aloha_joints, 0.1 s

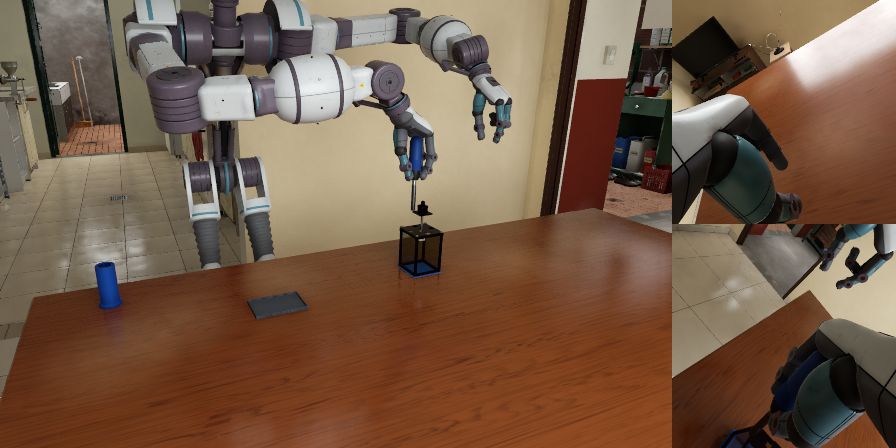R joints 94 2 -83 89 77 -60 -23, 565 354 232, 17 1 -99, -25 97 -4, 17, tips 21 38 153, 34 75 154, 9 74 155. L joints 90 111 -81 118 75 -44 27, 476 647 294, 0 0 -100, -98 -18 0, 19, tips 21 -31 153, 23 -85 155, 8 -54 93. Torso joints 504. Base. Camera 1620 -302 522, -87 36 -33, 39 92 0
[1.569, 1.930, -1.414, 2.064, 1.314, -0.765, 0.469, 0.16, 0.021, -0.031, 0.153, 0.023, -0.085, 0.155, 0.008, -0.054, 0.093, 1.633, 0.028, -1.454, 1.560, 1.352, -1.050, -0.398, 0.14, 0.021, 0.038, 0.153, 0.034, 0.075, 0.154, 0.009, 0.074, 0.155, 0.504, 0.000, 0.000, 0.000]

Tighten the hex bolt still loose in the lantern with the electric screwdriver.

[1.570, 1.931, -1.413, 2.064, 1.315, -0.765, 0.468, 0.15, 0.022, -0.030, 0.153, 0.023, -0.085, 0.155, 0.008, -0.055, 0.092, 1.579, 0.053, -1.360, 1.430, 1.662, -1.151, -0.800, 0.01, 0.025, 0.058, 0.147, 0.031, 0.060, 0.148, 0.009, 0.068, 0.153, 0.504, 0.000, 0.000, 0.000]
